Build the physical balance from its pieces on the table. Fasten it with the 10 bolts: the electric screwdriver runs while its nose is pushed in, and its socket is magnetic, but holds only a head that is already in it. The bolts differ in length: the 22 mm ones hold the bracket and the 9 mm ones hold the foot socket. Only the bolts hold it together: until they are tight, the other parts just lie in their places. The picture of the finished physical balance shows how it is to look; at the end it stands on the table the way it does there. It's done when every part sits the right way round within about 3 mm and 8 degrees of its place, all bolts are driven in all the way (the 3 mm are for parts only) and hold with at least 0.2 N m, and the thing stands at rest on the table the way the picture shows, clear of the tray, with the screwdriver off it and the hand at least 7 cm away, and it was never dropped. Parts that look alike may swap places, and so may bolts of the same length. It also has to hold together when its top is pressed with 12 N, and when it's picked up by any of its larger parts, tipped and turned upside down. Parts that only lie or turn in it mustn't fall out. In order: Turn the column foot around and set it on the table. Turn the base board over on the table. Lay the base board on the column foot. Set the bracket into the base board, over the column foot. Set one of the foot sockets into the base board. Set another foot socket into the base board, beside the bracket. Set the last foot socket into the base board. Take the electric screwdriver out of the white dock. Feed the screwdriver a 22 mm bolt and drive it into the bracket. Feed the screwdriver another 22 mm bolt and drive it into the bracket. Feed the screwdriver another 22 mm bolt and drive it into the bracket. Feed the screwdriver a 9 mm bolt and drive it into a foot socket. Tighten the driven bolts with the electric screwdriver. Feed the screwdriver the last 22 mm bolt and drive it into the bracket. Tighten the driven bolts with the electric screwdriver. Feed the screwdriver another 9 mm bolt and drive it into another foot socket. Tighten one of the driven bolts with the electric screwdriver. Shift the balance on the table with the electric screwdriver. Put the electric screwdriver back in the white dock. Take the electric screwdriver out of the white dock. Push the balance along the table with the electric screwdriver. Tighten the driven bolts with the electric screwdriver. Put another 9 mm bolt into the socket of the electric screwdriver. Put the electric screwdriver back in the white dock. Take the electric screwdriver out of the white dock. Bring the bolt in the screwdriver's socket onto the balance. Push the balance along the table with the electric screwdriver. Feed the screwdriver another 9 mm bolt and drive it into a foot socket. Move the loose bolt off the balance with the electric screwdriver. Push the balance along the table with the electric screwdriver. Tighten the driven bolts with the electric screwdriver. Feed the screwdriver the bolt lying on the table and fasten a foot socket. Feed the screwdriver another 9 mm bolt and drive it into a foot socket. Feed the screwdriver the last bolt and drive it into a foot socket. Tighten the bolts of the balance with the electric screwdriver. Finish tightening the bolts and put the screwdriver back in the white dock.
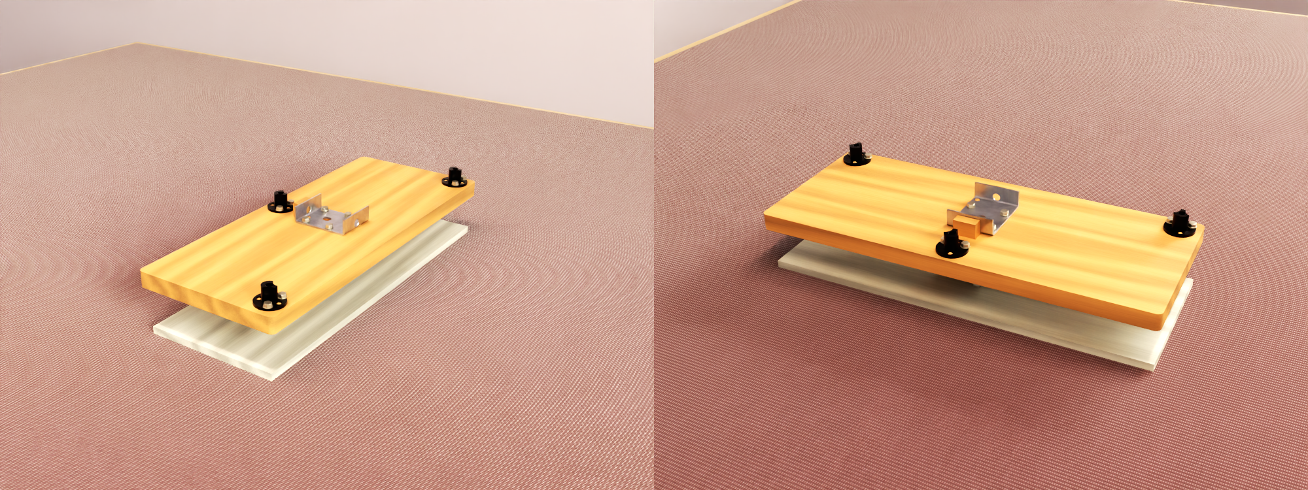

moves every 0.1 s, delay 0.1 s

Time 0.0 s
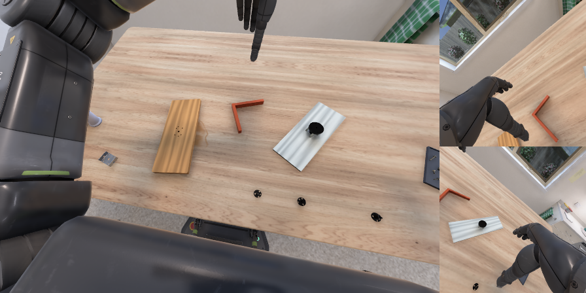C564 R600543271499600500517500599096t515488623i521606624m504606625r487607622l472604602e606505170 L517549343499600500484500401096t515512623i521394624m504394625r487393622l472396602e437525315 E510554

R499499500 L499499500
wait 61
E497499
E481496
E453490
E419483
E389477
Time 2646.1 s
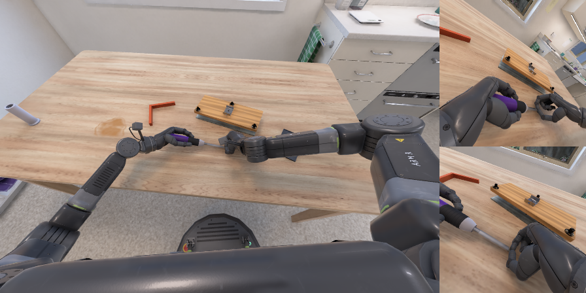C558 R509640338462592503503498600000t518538606i520550608m507545566r490542559l478541553e600571302 L470627340593534489495481402022t515474624i523437625m506435625r489457556l478458551e394611248 E497553

hold
hold
Lt503475492
hold
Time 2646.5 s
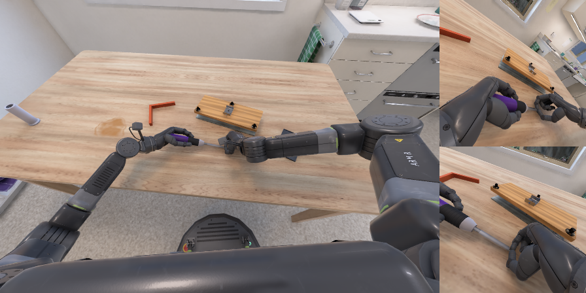C558 R508640339462592503503498600000t518538606i520550608m507545566r490542559l478541553e600571302 L470627340593534489495481402022t515474624i523437625m506436625r489457556l478458551e394611248 E497553

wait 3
L502499499497499500500
L502499499492498501500
L502499499486496501500
L502499499481494501500
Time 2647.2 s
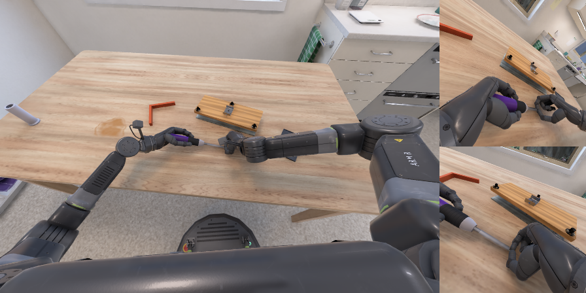C558 R508640339462592503503498600000t518538606i520550608m507545566r490542559l478541553e600571302 L470627340593533488498471404022t515474624i523437625m506436625r489457556l478458551e393609250 E497553

L502500499478493501500
R499499499 L502500499477493501500
L502500499477493501500
L502500498477493501500
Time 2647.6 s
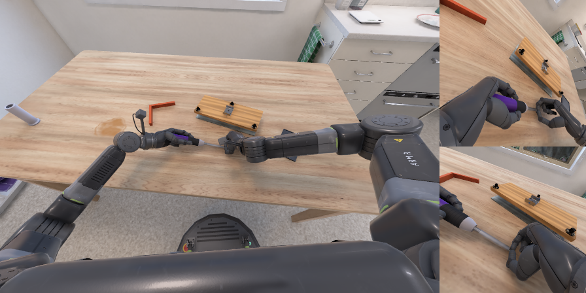C558 R508640339462592503503498600000t518538606i520550608m507545566r490542559l478541553e600571302 L470627340594531488506447415022t515474624i523437625m506436625r489457556l478458551e391607253 E497553

L502500498478493501500
R498499499 L501500498477493501500
L502499499477493501500
L502499499477493501500
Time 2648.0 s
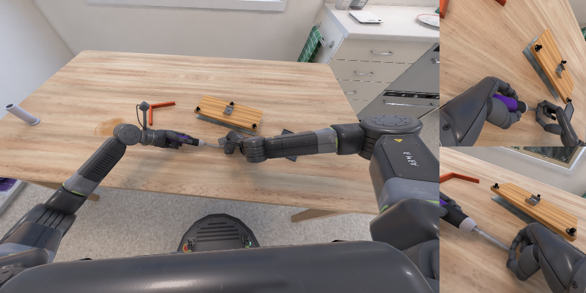C558 R508640339462592503503498600000t518538606i520550608m507545566r490542559l478541553e600571302 L470627339595528488514424437022t515474624i523437625m506436625r489457556l478458551e391605258 E497553

R499499498 L502500498478493501500
R499498498 L502500498481494501500e503494514
L503499498491497501500
R499498499 L503498498504501501500
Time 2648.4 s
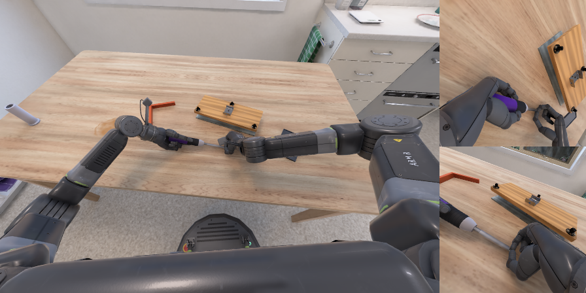C558 R508640338462592503503498600000t518538606i520551608m507545566r490542559l478541553e600571302 L470627339596526489520410461022t515474624i523437625m506436625r489457556l478458551e393603264 E497553

R499497499 L502498499514505500500
L502499499520507500500
L503499499522507500500
L503499498523507499500
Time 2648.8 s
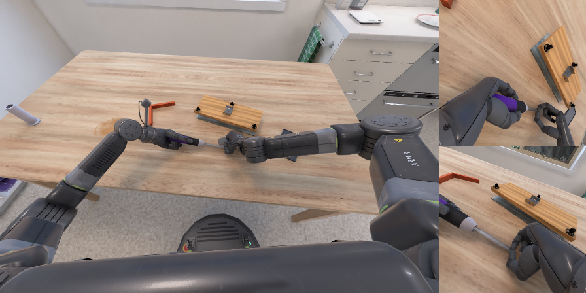C558 R508640338462592503503498600000t518538606i520551608m507545566r490542559l478541553e600571302 L470627340595528488516422440022t515474624i524437625m506436625r489457556l478458551e391604260 E497553

L503498498523507499500t503475492
R498499499 L503499498523507500500
L503499499523507500500
L502499499523507499500
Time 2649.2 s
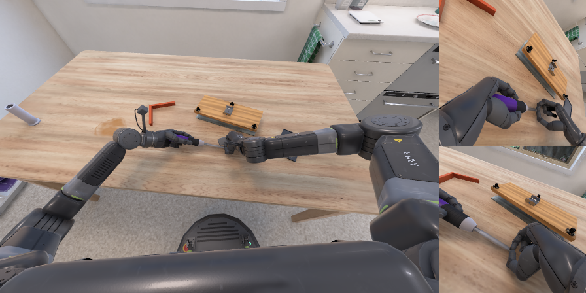C558 R508640338462592503503498600000t517538606i520551608m507545566r490542559l478541553e600571302 L470627340594531488509441420022t515474624i523437625m506436625r489457556l478458551e391605256 E497553

L502499499523507499500
L503499498523507500500
L503499498520506500500
L503499498517505500500
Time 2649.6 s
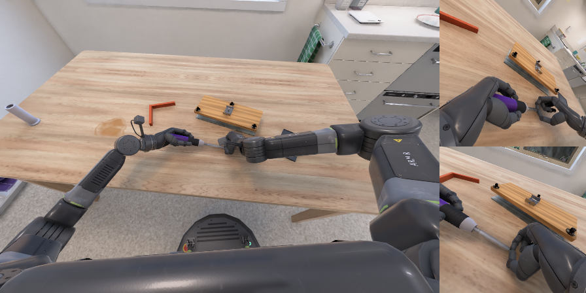C558 R508640339462592503503498600000t517538606i520551608m507545566r490542559l478541553e600571302 L470627340593533488499468405022t515474624i523437625m506436625r489457556l478458551e392608251 E497553

R498499499 L502499499511503500500
hold
hold
R498500499
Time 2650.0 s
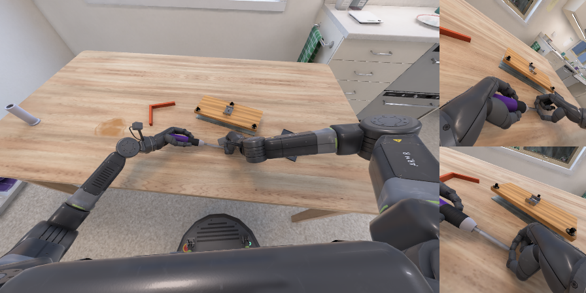C558 R508640339462592503503498600000t517538606i520551608m507545566r490542559l478541553e600571302 L470627340593534489495480402022t515474624i523437625m506436625r489457556l478458551e393610249 E497553

hold
R499499499
Rt501502499i500497497l501500500
R501499499i500497498m500500501r500499501l501500501
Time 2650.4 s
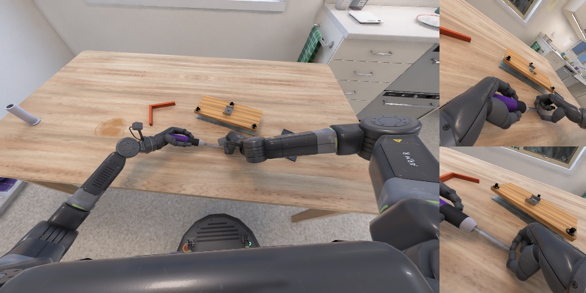C558 R508641339462592503503498600000t517538606i520551608m507545566r490542559l478541553e600571302 L470627340593534489495480402022t515474624i523437625m506436625r489457556l478458551e393610249 E497553

R503499499i500498498m500499502
R506499500t501501500r500499502l500499502
R508499500m500500502
R510499499m500500502r500500502l500499502
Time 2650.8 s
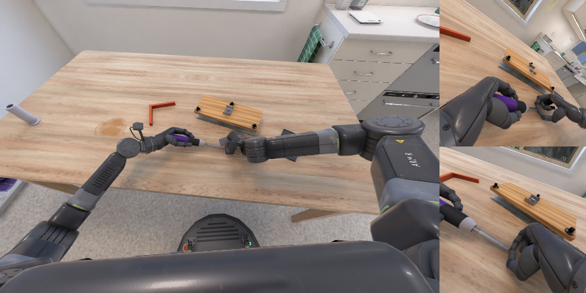C558 R510640339462592503503498600000t518537606i519550607m507544568r490541561l478540555e602571301 L471627340593534489495480402022t515474624i524437625m506436625r489457556l478458551e394610249 E497553

R509499498
R507499499m500500502
R504500500r500500501
Ri500499500l501500501e500497501
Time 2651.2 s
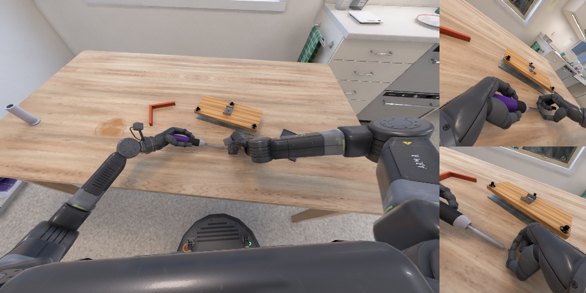C558 R513641339462592503503498600000t518537607i519550607m507544570r490541562l478539556e604571300 L471627340593534489495480402022t515474624i524437625m506436625r489457556l478458551e393610249 E497553

hold
hold
Rt499501499
hold
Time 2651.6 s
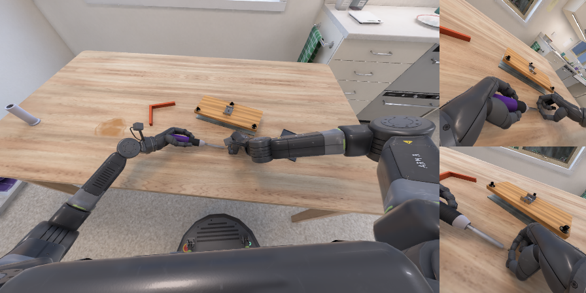C558 R513641339462592503503498600000t518537606i519550608m507544570r490541563l479539557e604570300 L471627340593534489495480402022t515474624i524437625m506436625r489457556l478458551e394610249 E497553

hold
Rm499500501
Lm500509497
hold
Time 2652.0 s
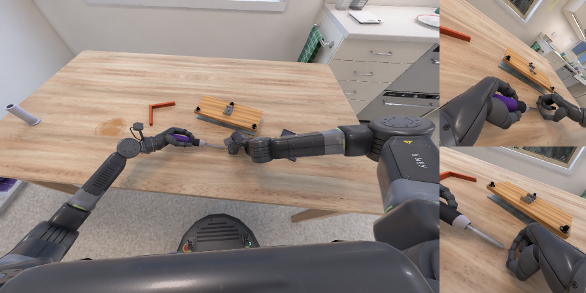C558 R513641339462592503503498600000t518537606i519550608m506543571r490541563l479539557e603570300 L471627340593534489495480402022t515474624i524437625m507436625r489457556l478458551e394610249 E497553

Li498513495
hold
hold
hold
hold
hold
hold
hold
hold
hold
hold
hold
hold
Lm499509496
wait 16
R500499499 L500498499
R499499499 L500497499
R497499499
R495499499 Lt502475492
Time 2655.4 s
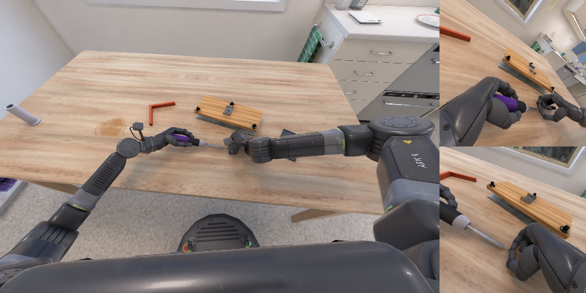C558 R512641339462592503503498600000t518537606i519550608m506543571r490541563l479539557e603570300 L471627340593534489495480402022t515474624i524437625m506436625r489457556l478458551e393610249 E497553

R495499499 L500498500501501500500
R497500499 L500499500
R499499500 L501500500
hold
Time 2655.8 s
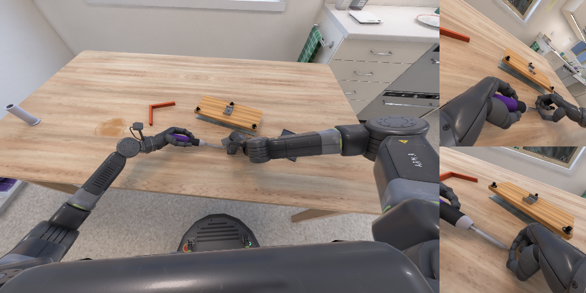C558 R511641338462592503503498600000t518537606i519551608m506543571r490541563l479539557e602571301 L471627340593534488495481402022t515474624i524437625m506436625r489457556l478458551e394610249 E497553

hold
L500499499
R500499499
hold
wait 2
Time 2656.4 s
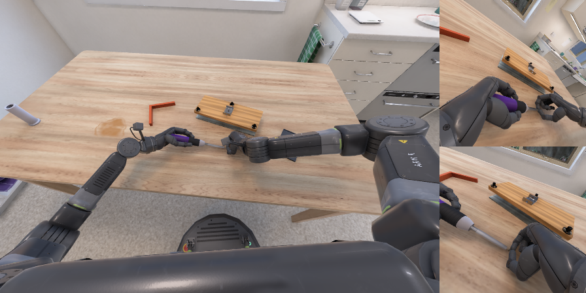C558 R511641339462592503503498600000t518537606i519551608m506543571r490541563l479539557e602571301 L471627340593534488495481402022t515474624i524437625m506436625r489457556l478458551e394611249 E497553

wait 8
R499499499t500503499i501497498m500500499
R497499498i501496498m500500498r500500498l500501498
R496498497m500500497r500500497
R497498498t500503499m500500497l500500498
R498499499i500496497m500500497r500501498l500501498
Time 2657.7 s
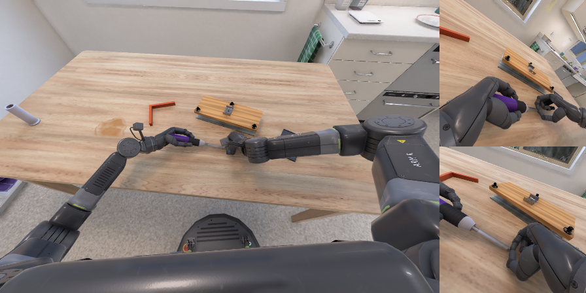C558 R509640338462592503503498600000t517538606i520550608m506544568r490541560l479540555e601571302 L471627340593534488495481402022t515474624i524437625m506436625r489457556l478458551e394611249 E497553

R499500500m500501498r500501498
R499499500
R500498500
R500497500i501496497
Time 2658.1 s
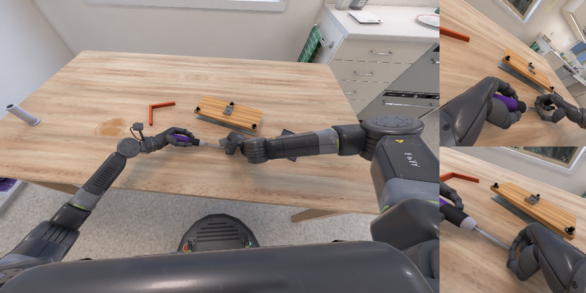C558 R509641338462592503503498600000t517538606i519550608m506544566r490542559l479541553e601571302 L471627340593534488495481402022t515474624i524437625m506436625r489457556l478458551e394611249 E497553

hold
R499497499
Rm500500499
hold
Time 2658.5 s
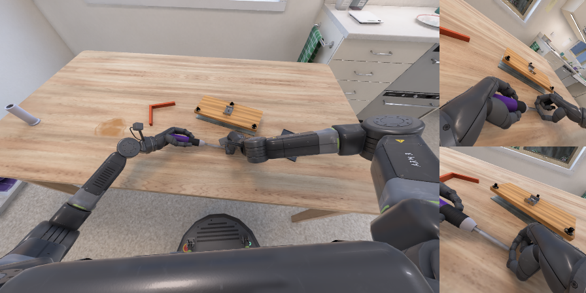C558 R509640338462592503503498600000t517538606i519550608m506545565r490542559l479541553e601571302 L470627340593534488495481402022t515474624i524437625m506436625r489457556l478458551e394610249 E497553

R499499499
R498500499
hold
hold
hold
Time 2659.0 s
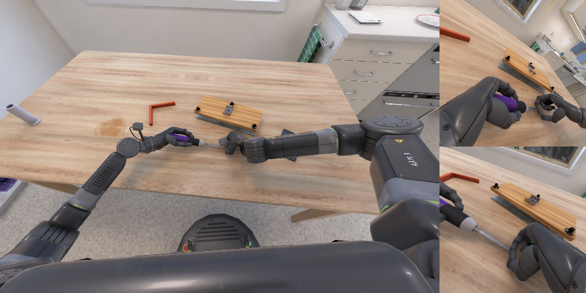C558 R509640338462592503503498600000t517538606i519550608m506544565r490542559l479541553e600571302 L470627340593534488495481402022t515474624i524437625m506436625r489457556l478458551e394610249 E497553

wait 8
Rt501503499
Lt503475492
hold
hold
hold
L501499499499500500500
L501499499495498501500
L501499499491497501500
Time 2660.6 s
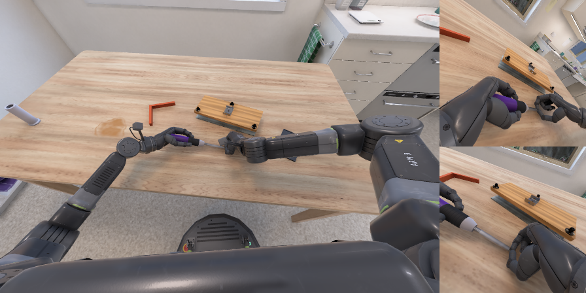C558 R509640338462592503503498600000t517538606i519550608m506544565r490542559l479541553e600571302 L470627340593534488495481402022t515474624i524437625m506436625r489457556l478458551e394610249 E497553

L501499498485495501500
R499499499 L501500499481494501500
L501499499478493501500
L502500499477493501500
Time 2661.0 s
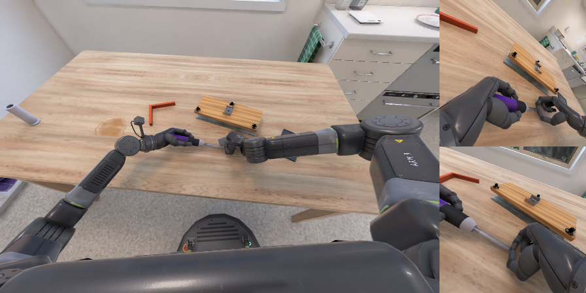C558 R509640338462592503503498600000t517538606i519550608m506544565r490542559l479541553e600571302 L470627340594532488502459409022t515474624i524437625m506436625r489457556l478458551e391607252 E497553

L502500499477493501500
R499499499 L501499500477493501500
L501499500477493501500
R499499498 L501499499477493502500
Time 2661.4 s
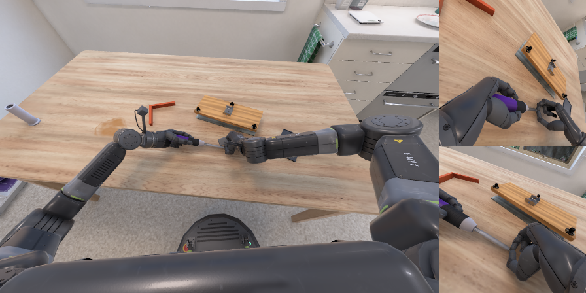C558 R509640338462592503503498600000t517538606i519550608m506544565r490542559l479541553e600571302 L470628340595529487510436424022t515474624i524437625m506436625r489457556l478458551e391605256 E497553

L501499499477493502500
L502499499478493501500
L502500499480494501500
L501500498483495501500
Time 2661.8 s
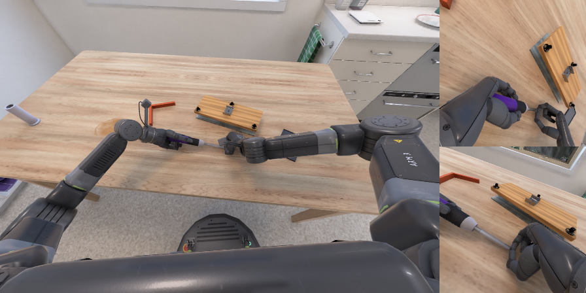C558 R508641338462592503503498600000t517538606i519550608m506544565r490542559l479541553e600572302 L470628340596526489518414452022t515474624i524437625m506436625r489457556l478458551e392603264 E497553

R499499499 L501499498494499501500
L502498499507503500500
R499498499 L502498499517506500500
L502499499522507500500
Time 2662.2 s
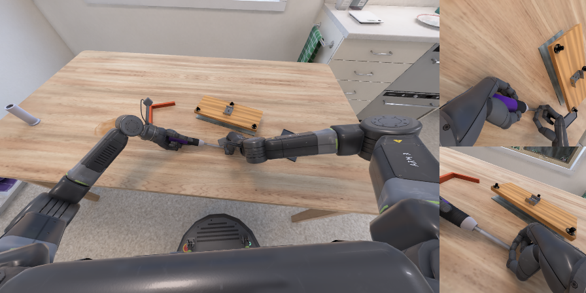C558 R508641338462592503503498600000t517538606i519550608m506544565r490542559l479541553e600572302 L470628340596526488519411458022t515474624i524437625m506436625r489457556l478458551e392602264 E497553

L502499498523507500500
L502498499523507500500
R499499500 L502497499523507500500
L502497499523507499500e497504487
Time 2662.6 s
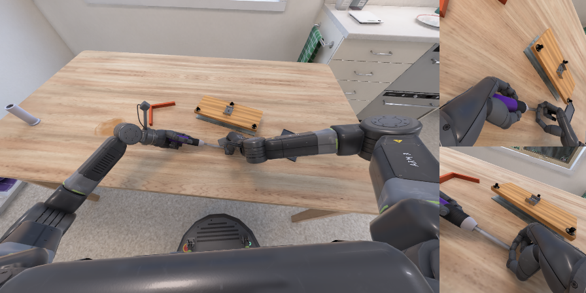C558 R508640338462592503503498600000t517538606i519550608m506544565r490542559l479541553e600572302 L470628340595529487513428432022t515474624i524437625m506436625r489457556l478458551e391604258 E497553

L502498499523507499500t502475492
R499499499 L502498499523507499500
L502498498523507500500
L502499498523507500500
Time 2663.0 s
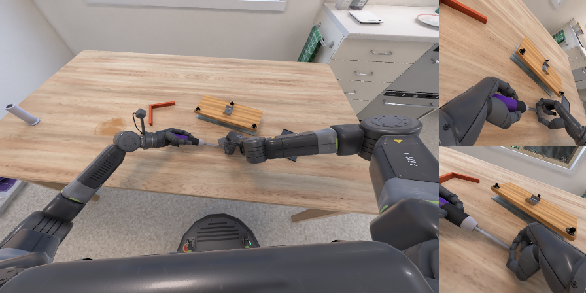C558 R508640338462592503503498600000t517538606i519550608m506544565r490542559l479541553e600571302 L470627340594532488504452412022t515474624i524437625m506436625r489457556l478458551e391606253 E497553

L502499498520506499500i497513496
Ri501495496 L502499498515505499500
L502499498509503500500
L502499499
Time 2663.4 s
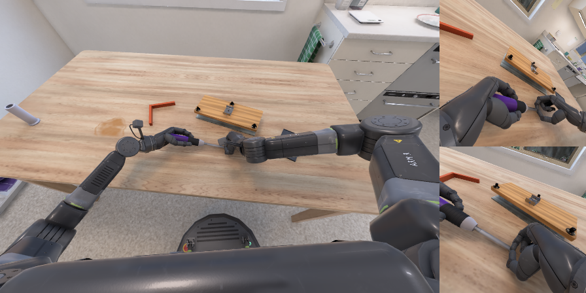C558 R508640338462592503503498600000t517538606i519550608m506544565r490542559l479541553e600572302 L470627340593534488496477403022t515474624i522436625m506436625r489457556l478458551e392609249 E497553

R499500499
hold
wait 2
Rt501503500
Lt502475492
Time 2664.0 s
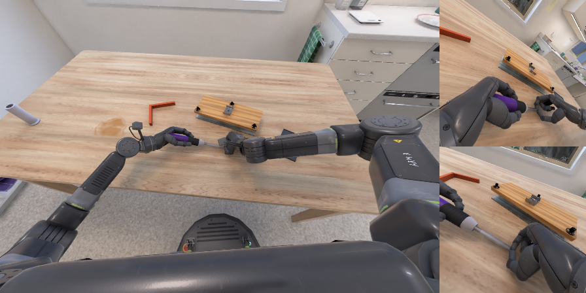C558 R508640338462592503503498600000t517538606i519550608m506544565r490542559l479541553e600572302 L470627340593534489495481402022t515474624i522436625m506436625r489457556l478458551e393610249 E497553

hold
hold
Li499513496
hold
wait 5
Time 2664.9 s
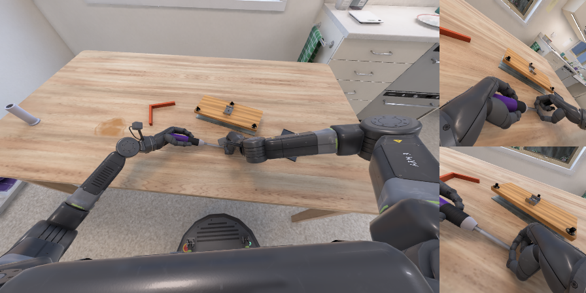C558 R508640338462592503503498600000t517538606i519550608m506544565r490542559l479541553e600572302 L470627340593534489495481402022t515474624i523436625m506436625r489457556l478458551e393610249 E497553

hold
hold
Lt501475492
hold
hold
hold
Lt502475492
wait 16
R500500500
R501499500
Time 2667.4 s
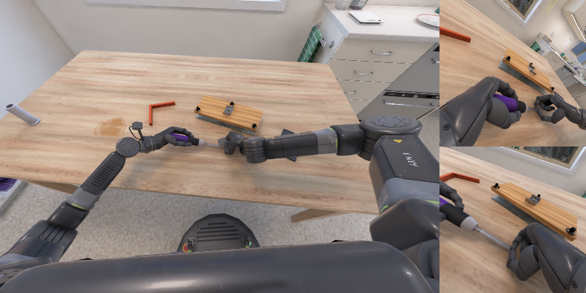C558 R508640338462592503503498600000t517538606i519550608m506544565r490542559l479541553e600572302 L470627340593534489495481402022t514474624i523436625m506436625r489457556l478458551e393610249 E497553

R503499499
R504500499
R505499499
R506499499e503496499
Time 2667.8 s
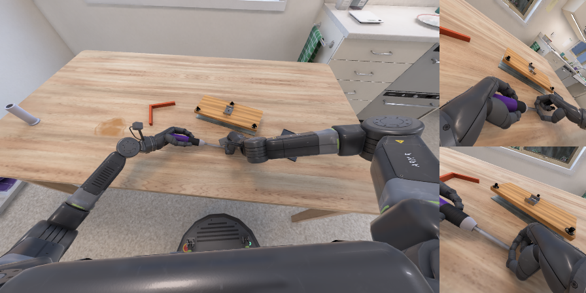C558 R509640338462592503503498600000t518538607i519550608m506544565r490542559l479541553e601571302 L471627340593534488495481402022t514474624i523436625m506436625r489457556l478458551e393610249 E497553

R505499499
Rt499504497i500499499
hold
R500500499t500504498
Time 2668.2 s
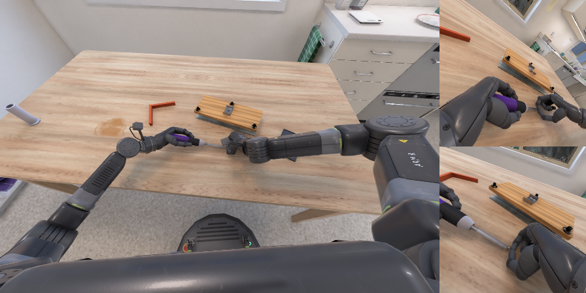C558 R510640338462592503503498600000t518539606i520550607m506544565r490542559l479541553e602570301 L471627340593534488495481402022t514474624i523436625m506436625r489457556l478458551e393610249 E497553

hold
hold
hold
hold
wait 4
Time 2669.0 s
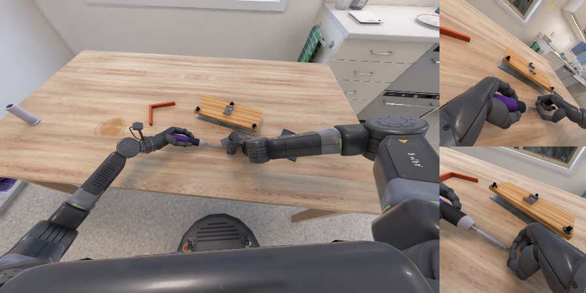C558 R510640338462592503503498600000t518540606i520550607m506544565r490542559l479541553e602571301 L471627340593534488495481402022t514474624i523436625m506436625r489457556l478458551e393610249 E497553

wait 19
Lm500509497
hold
hold
hold
hold
hold
hold
hold
hold
hold
R501499499 L500498499
R502498499 L500495499
R503496499 L499492499
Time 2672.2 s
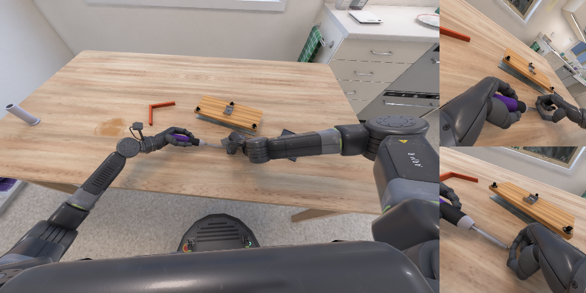C558 R511640338462592503503498600000t518540606i519550607m506544565r490542559l479541553e602570301 L470627340593534488495480402022t514474624i523436625m506435625r489457556l478458551e393610249 E497553

R504493499 L498488499
R504490499i500498499m500500501 L494487498
R503486499t500501499i500501500m500500502r500500502l500500502 L487489499t503475492
R502486499t500498500i499506501m500500505l501498505 L480491499
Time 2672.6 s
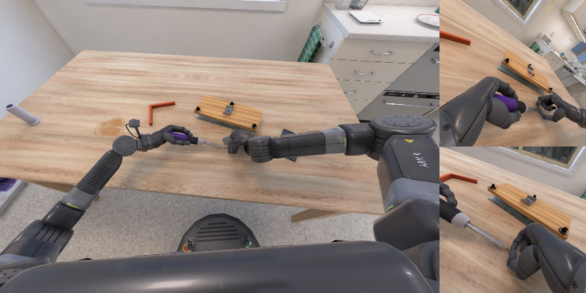C558 R512638338462592503503498600000t518540606i519550607m506544565r490542559l479541553e603569301 L469623339593534488495480402022t514474624i523437625m506435625r489457556l478458551e391608249 E497553

R502490500t500495501i499509501r500498506 L475493500
R501495499m500500503l500499504 L475495500
Rm500500502 L480496500
Rm500500502r500500502 L487497500
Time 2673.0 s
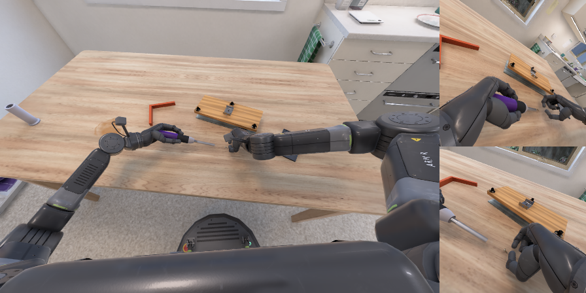C558 R512635338462592503503498600001t518535607i519559608m506544570r490540565l479539559e605567300 L458621340593534489495480402022t514474624i523437625m506435625r489457556l478458551e387605247 E497553

Rm500500502 L494498500
Rm500500502
Rm500500502
hold
hold
